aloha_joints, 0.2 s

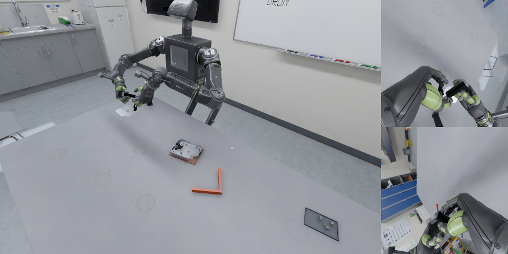R joints 57 44 -66 100 108 -30 108, 522 -9 233, 4 97 24, 48 19 -86, 15, tips 14 29 124, 23 59 126, 6 59 125, -10 43 56, -22 42 51. L joints 63 41 -54 109 78 -72 129, 492 39 238, -1 -94 -34, -50 -29 82, 36, tips 15 -21 125, 23 -72 126, 6 -72 125, -10 -40 66, -21 -39 59. Torso joints 384. Base. Camera 945 834 714, -59 -50 -63, -66 75 2
[1.096, 0.722, -0.941, 1.906, 1.365, -1.257, 2.257, 0.37, 0.015, -0.021, 0.125, 0.023, -0.072, 0.126, 0.006, -0.072, 0.125, -0.010, -0.040, 0.066, -0.021, -0.039, 0.059, 1.000, 0.774, -1.151, 1.749, 1.888, -0.521, 1.879, 0.16, 0.014, 0.029, 0.124, 0.023, 0.059, 0.126, 0.006, 0.059, 0.125, -0.010, 0.043, 0.056, -0.022, 0.042, 0.051, 0.384, 0.000, 0.000, 0.000]

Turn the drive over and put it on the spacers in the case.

[1.094, 0.715, -0.945, 1.907, 1.356, -1.254, 2.264, 0.38, 0.015, -0.021, 0.124, 0.023, -0.072, 0.126, 0.006, -0.073, 0.125, -0.010, -0.040, 0.066, -0.021, -0.039, 0.059, 1.002, 0.775, -1.151, 1.751, 1.887, -0.522, 1.883, 0.00, 0.018, 0.051, 0.116, 0.021, 0.048, 0.122, 0.005, 0.047, 0.119, -0.011, 0.044, 0.055, -0.021, 0.042, 0.051, 0.384, 0.000, 0.000, 0.000]
